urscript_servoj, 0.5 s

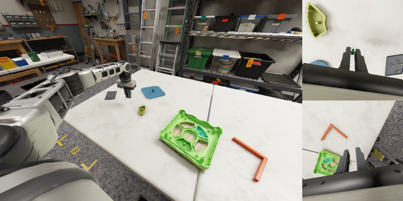R joints 110 64 -85 107 106 -109 106, 390 -299 296, 0 0 -100, -87 -50 -1, 17. L joints 77 54 -80 56 83 -85 15, 527 461 82, 0 1 -100, -23 97 1, 12. Torso joints 360. Base. Head 30 38. Camera 115 43 486, 68 39 -61, 50 -87 0
servoj([1.9146, 1.1207, -1.4789, 1.8746, 1.8439, -1.8982, 1.8533]) # right
rq_move(216) # right
servoj([1.3506, 0.9360, -1.3992, 0.9815, 1.4562, -1.4870, 0.2672]) # left
rq_move(228) # left
set_torso([0.360])
set_base([0.000, 0.000, 0.0000])
set_head([0.5237, 0.6621])

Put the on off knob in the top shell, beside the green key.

servoj([1.9099, 1.1237, -1.4811, 1.8791, 1.8403, -1.8924, 1.8531]) # right
servoj([1.3451, 0.9331, -1.3860, 0.9713, 1.4471, -1.4988, 0.8923]) # left
rq_move(234) # left
set_torso([0.363])
set_base([0.000, 0.000, 0.0002])
set_head([0.5225, 0.6621])
